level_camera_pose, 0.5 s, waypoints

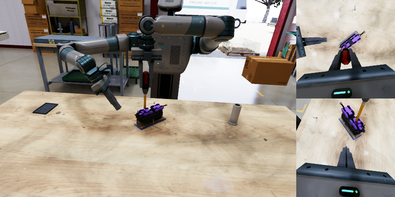R -139 455 829, 54 84 -3, -2 -2 -100, 2. L -1 315 799, 0 100 -1, 99 0 16, 30. Base. Camera 527, 2 44 90, 100 -4 0
R465614457554584497498498400002 L500579450500600499599500516030 B500500500

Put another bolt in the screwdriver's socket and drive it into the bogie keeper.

R468613457556583497495500400004 L500580450500600499599500516020
